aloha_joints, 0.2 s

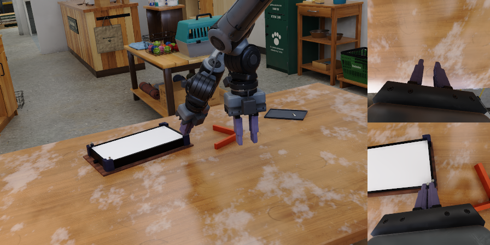R joints 29 1 -75 64 -1 -94 -56, 438 -31 69, 30 -50 -81, -84 -55 3, 6. L joints 73 60 -119 121 -55 -29 -119, 284 288 152, 0 1 -100, -99 -12 0, 28. Torso joints 577. Base. Camera 438 1294 583, 0 -94 -35, -99 3 -10
[1.276, 1.039, -2.077, 2.111, -0.958, -0.498, -2.071, 0.29, 0.507, 0.023, -1.308, 1.122, -0.017, -1.640, -0.974, 0.07, 0.577, 0.000, 0.000, 0.000]

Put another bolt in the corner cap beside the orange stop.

[1.277, 1.040, -2.077, 2.111, -0.957, -0.498, -2.072, 0.29, 0.506, 0.021, -1.312, 1.108, -0.015, -1.623, -0.970, 0.05, 0.577, 0.000, 0.000, 0.000]
